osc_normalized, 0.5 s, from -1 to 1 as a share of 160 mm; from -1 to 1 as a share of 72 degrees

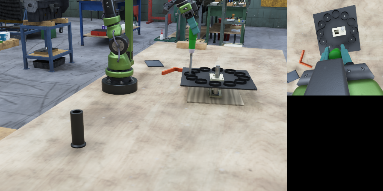R 335 62 289, 45 8 -89, 17 -98 0, 36. Camera 563 -1418 504, -28 90 -33, 95 30 1

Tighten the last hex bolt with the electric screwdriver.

[-0.001, 0.000, -0.020, 0.000, 0.000, 0.000, 0.44]
